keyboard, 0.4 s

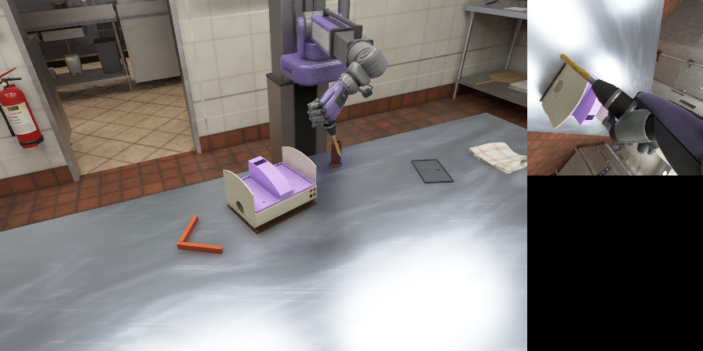R 100 431 983, -80 43 43, -23 44 -87, 0, tips 37 65 102, 19 31 75, 6 29 74, -8 26 68, -19 29 64. Base. Camera 711, -3 53 84, 100 6 0

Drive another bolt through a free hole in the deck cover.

> a27 r24 s1 k1 e9 j6
